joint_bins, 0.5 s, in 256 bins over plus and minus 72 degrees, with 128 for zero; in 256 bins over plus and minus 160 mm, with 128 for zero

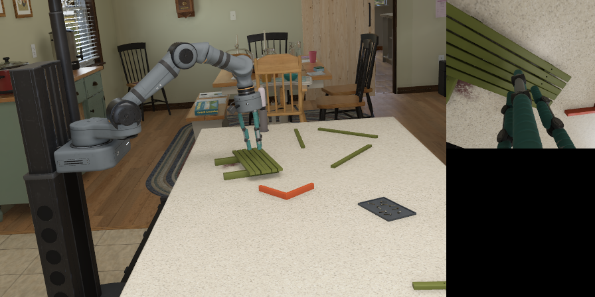R joints 19 -46 46 70 -25 70 -78, 644 143 96, 11 -5 -99, 99 -1 11, 36. Torso joints 669. Base. Camera 730 -1781 631, -11 96 -27, 99 9 -8

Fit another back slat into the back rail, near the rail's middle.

131 123 125 134 128 123 136 73 128 128 128 128
